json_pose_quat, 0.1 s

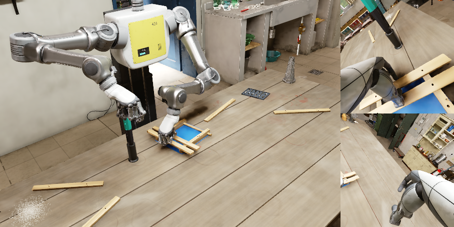R 576 -403 302, 0 0 -100, 91 42 0, 26, tips 15 22 122, 17 80 124, 7 47 80, -10 43 72. L 462 -163 31, -5 22 -97, -21 95 23, 15, tips 16 -29 122, 18 -72 124, 7 -48 75, -11 -43 69. Base. Camera 1450 -845 876, -71 50 -50, 61 79 -7
{"right": {"position": [0.576, -0.403, 0.302], "rotation": [0.000, -0.539, -0.842, 0.001], "gripper": 0.026, "thumb": [0.015, 0.022, 0.122], "index": [0.017, 0.080, 0.124], "middle": [0.007, 0.047, 0.080], "ring": [-0.010, 0.043, 0.072]}, "left": {"position": [0.462, -0.163, 0.031], "rotation": [0.015, 0.106, -0.988, -0.112], "gripper": 0.015, "thumb": [0.016, -0.029, 0.122], "index": [0.018, -0.072, 0.124], "middle": [0.007, -0.048, 0.075], "ring": [-0.011, -0.043, 0.069]}, "base": [0.000, 0.000, 0.000]}

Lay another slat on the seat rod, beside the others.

{"right": {"position": [0.576, -0.403, 0.303], "index": [0.017, 0.080, 0.123], "middle": [0.007, 0.047, 0.079]}, "left": {"position": [0.462, -0.163, 0.032], "index": [0.017, -0.072, 0.124], "middle": [0.007, -0.047, 0.080], "ring": [-0.011, -0.043, 0.071]}}
